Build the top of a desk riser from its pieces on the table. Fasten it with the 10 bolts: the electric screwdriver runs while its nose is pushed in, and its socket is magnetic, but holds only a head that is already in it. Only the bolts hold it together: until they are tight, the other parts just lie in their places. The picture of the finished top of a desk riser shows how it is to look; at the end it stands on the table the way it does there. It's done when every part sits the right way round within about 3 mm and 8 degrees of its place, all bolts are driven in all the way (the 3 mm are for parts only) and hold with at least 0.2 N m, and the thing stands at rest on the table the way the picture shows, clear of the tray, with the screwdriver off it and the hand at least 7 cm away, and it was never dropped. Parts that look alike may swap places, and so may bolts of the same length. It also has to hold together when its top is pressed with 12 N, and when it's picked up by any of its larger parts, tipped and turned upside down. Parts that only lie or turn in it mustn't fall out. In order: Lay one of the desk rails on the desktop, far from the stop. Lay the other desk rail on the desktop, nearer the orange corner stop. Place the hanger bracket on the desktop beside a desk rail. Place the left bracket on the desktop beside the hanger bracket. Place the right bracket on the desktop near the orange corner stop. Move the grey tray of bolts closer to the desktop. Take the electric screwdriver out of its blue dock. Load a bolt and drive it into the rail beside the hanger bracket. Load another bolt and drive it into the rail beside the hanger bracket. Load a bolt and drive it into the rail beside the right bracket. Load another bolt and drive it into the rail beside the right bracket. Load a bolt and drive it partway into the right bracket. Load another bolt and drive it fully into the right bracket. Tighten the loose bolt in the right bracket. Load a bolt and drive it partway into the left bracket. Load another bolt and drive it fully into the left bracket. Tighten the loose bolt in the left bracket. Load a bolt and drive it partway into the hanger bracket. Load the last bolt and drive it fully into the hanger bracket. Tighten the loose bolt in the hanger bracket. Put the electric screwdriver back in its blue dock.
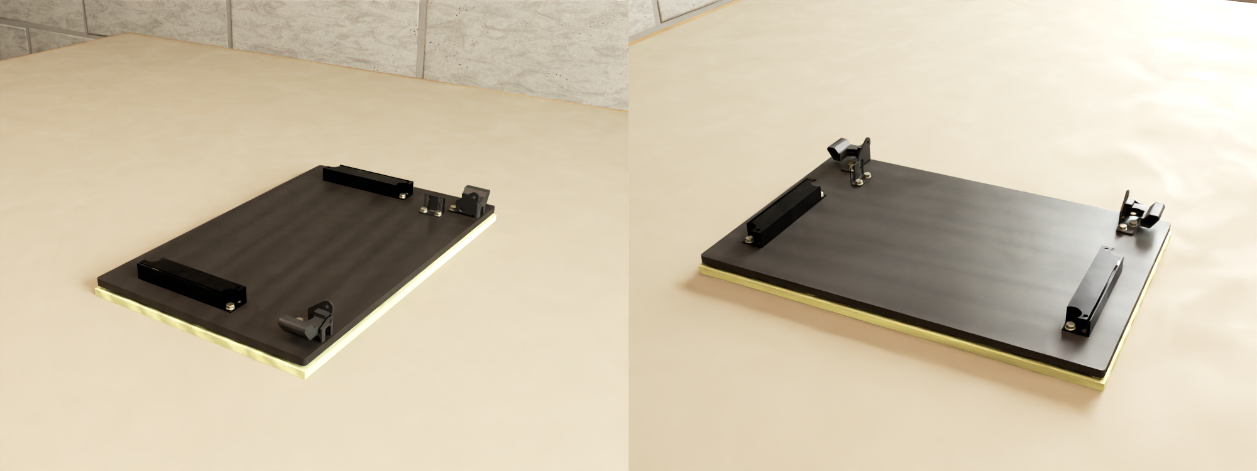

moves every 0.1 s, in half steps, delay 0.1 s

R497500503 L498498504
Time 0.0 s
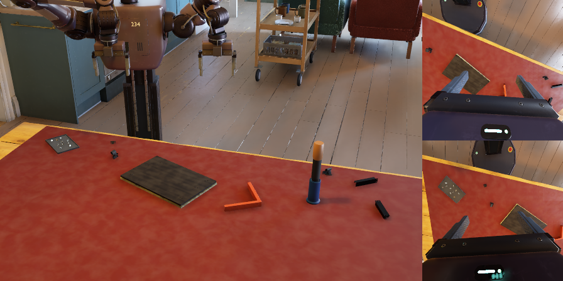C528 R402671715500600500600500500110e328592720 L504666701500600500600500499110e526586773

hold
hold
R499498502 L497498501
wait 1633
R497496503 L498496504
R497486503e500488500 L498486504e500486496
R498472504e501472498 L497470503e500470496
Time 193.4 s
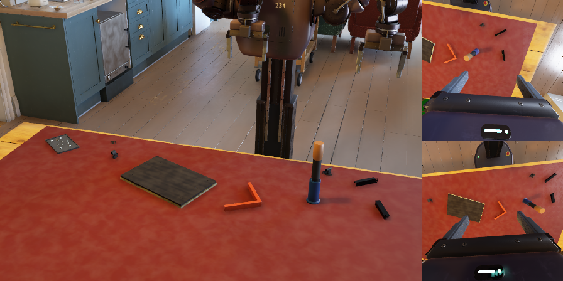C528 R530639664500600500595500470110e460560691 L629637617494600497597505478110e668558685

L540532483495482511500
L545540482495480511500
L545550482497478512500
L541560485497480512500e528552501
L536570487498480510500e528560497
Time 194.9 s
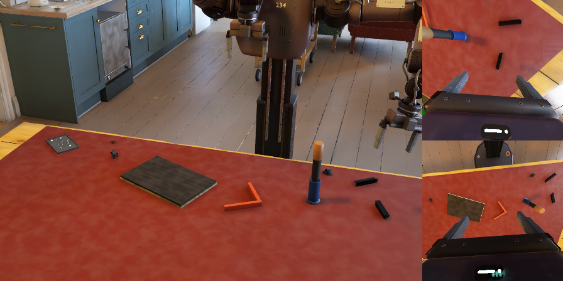C528 R529639664500600500595500470110e460560691 L645702608480598496596520517110e682604675

L487568505503506488500
L489560504503506488500e482530462
Re503502497 L492552503504506486500e481520459
L496540500501508487500
L498532499500508485500
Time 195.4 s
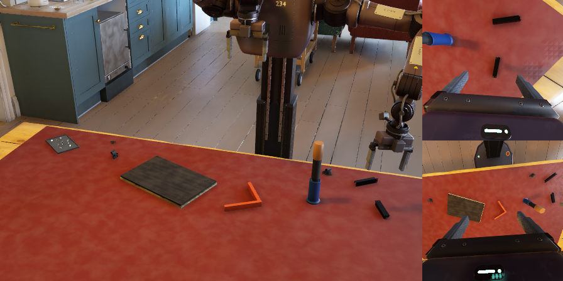C528 R529639664500600500595500470110e460559691 L642718608489599500599511513110e678611667

L503524499499506487500e484504471
L503522503500506489500
L501512498499504493500
L502508501500502496500
L499502502
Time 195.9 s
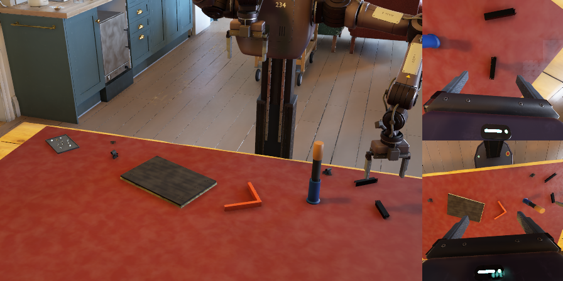C528 R529639664500600500595500470110e460560691 L643723607499600500600501507110e675613661

hold
L498498504
hold
L499498502
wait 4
L499498502500500500460
L499504502500500500460
L498514504498500499460
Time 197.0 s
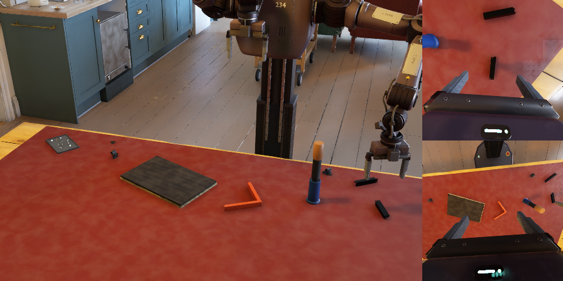C528 R529639664500600500595500470110e460560691 L643724607500600500600500507110e675613661

L498532504e488506482
L501548503501500498460
L500560500500500500460
L498570504500500500463
L498562504
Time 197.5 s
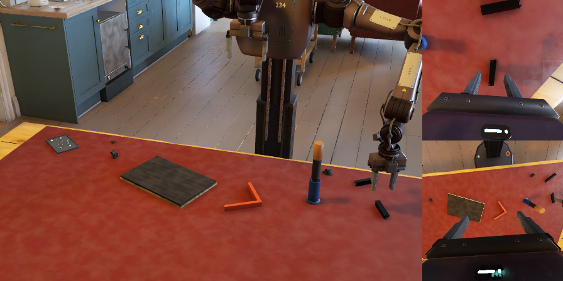C528 R529639664500600500595500470110e460560691 L643737607500600501600500507045e671617656

L498548504
L498532504
L498518504
L498508504
hold
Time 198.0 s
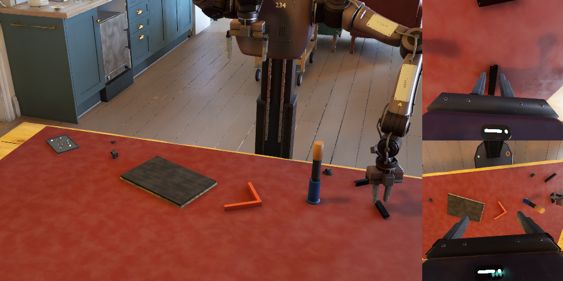C528 R529639664500600500595500470110e460560691 L643747608500600500600500507029e667623653

hold
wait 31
L499500502
L500504504
L500510504
L500516504
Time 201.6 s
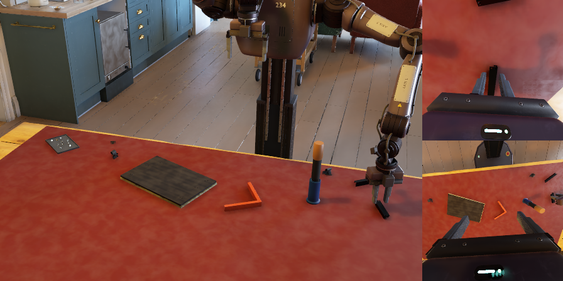C528 R529639664500600500595500470110e460560691 L643749608500600500600500507029e666624653

L498518504
L499514502
L499508502
L499504502
hold
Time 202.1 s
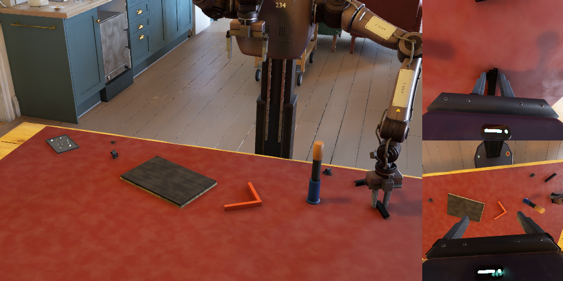C528 R529639664500600500595500470110e460560691 L643753608500600500600500507029e665626652

hold
L498498504500500500471
hold
hold
hold
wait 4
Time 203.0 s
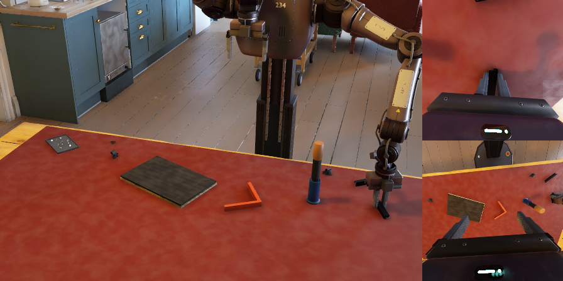C528 R529639664500600500595500470110e460560691 L643753608500600500600500507018e665626652

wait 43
R497502501499502497460 L499494502
R494506498499508493460e487506510 L499486502
R493512491497516486460e472510525 L497474501
R490518483495524476500e454520537 L493462501500502500500e510480502
R484524476495532467500 L484452497500508504500
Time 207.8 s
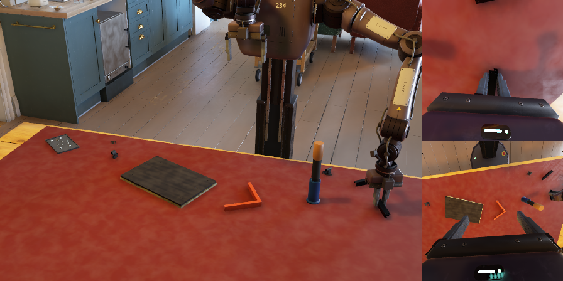C528 R529640662506600499593494464110e456561694 L643750608500600500600500507018e666625652

R483530469496538459500 L466446492502514510500
R482534466498542454500 L445448485504520517500
R483532464501542452500 L427454477504526521500
R483530464504540451460 L418458473504532526500
R483530464508538451460 L412458471503534529500
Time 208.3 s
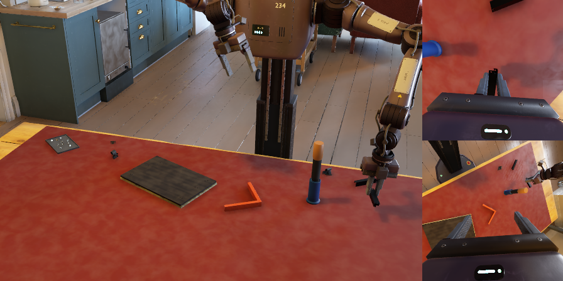C528 R525648653541591489566462435091e437581708 L632737604489599503599512491018e667620652

R482530466513536451460e471564557 L411458470499534532500
R482530466513534449468 L408458471497536532500e469498467
R482528466516532448500 L409456474497534532500
R478526466520530448500 L407454473494534534500
R478526466520526448500 L408456480491534535500
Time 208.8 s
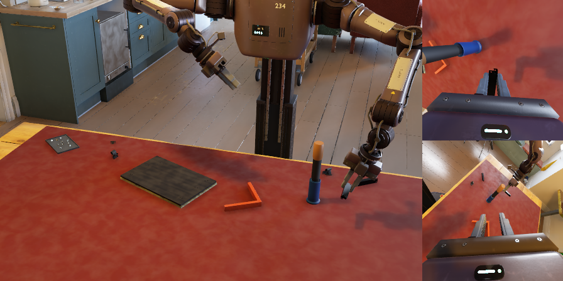C528 R520657642573565479518451415030e429599723 L607726596463592511583539460018e661619645

R480528465523522447500 L407454488489534536500
R480526465526518446500 L406450496488532538500
R478524466526516446500 L406448505484532541500
R479524467525514448500 L406448510482532542500
R485522469523510451500 L408446512481530544500e481506488
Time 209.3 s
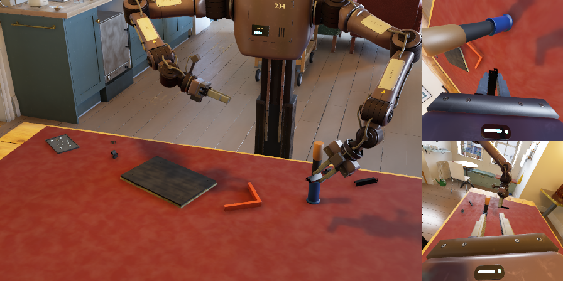C528 R513664632592527473480474406030e429611722 L581713593437575518548556433018e655621641

R499516473519506460500 L410446516479528543500
R514512478515502471500 L415446524476526544500
R529506482508502482500 L418446534475522544500
R536500487503502493500 L423446543474520545500
R534498493 L426446551474518545500
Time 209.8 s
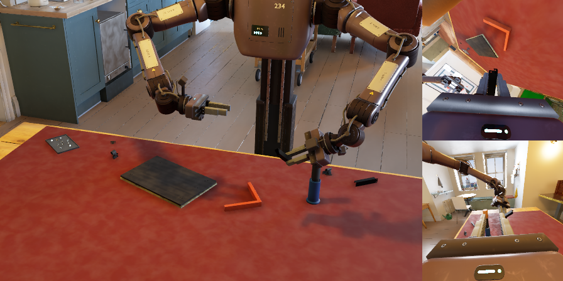C528 R514669624596501471471499404030e433624715 L556699598417550525505551414018e653624640

R524498495 L428446556472514545500
R512500497 L428446556472512545500
L428446556472510545500
R499498502 L434450552473506543500e485528504
L445456546475504537500
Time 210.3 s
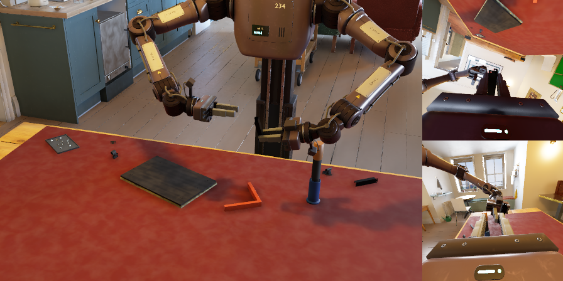C528 R520669622595500470470499405030e434626712 L536684612406518529476522405018e653632643

L458466536481502529500
L472478525488500519500
L487486514493500510500
L497494507
hold
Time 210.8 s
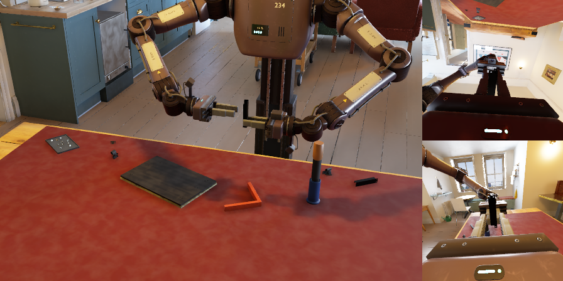C528 R519669623595500470470499405030e434626712 L526676621404500529471500404018e650637644

hold
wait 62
R506500502
R511500500
R517502496500498500500
R521502496502498501500
